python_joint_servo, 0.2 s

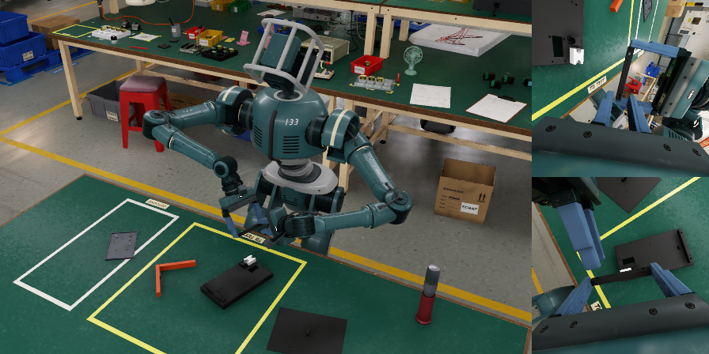R joints 98 25 -105 115 -100 49 25, 398 47 159, 17 47 -86, 94 -34 0, 98. L joints 58 53 -66 104 -52 69 15, 383 95 171, -30 -81 -50, -17 -47 87, 24. Torso joints 356. Base. Camera 1550 766 1202, -74 -42 -53, -49 87 -1
right.servo_j([1.715, 0.438, -1.829, 2.010, -1.753, 0.847, 0.432])
right.gripper.move(0.098)
left.servo_j([1.018, 0.932, -1.160, 1.807, -0.899, 1.203, 0.261])
left.gripper.move(0.024)
torso.move(0.356)
base.move(0.000, 0.000, 0.000)

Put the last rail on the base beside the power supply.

right.gripper.move(0.088)
left.servo_j([1.023, 0.908, -1.164, 1.784, -0.906, 1.205, 0.263])
